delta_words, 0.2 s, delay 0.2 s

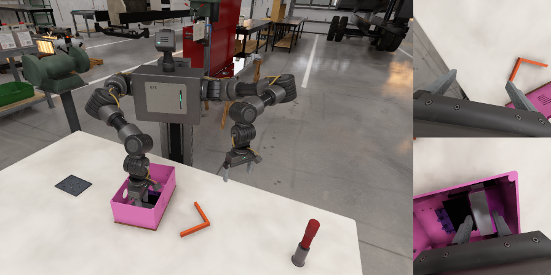R -235 754 674, 0 100 0, -20 0 -98, 44. L 159 649 756, 1 100 1, -88 1 -47, 110. Base. Camera 838, 2 53 85, 100 -4 0

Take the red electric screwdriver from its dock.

R right 2 up 24 tipaway 0 L right 0
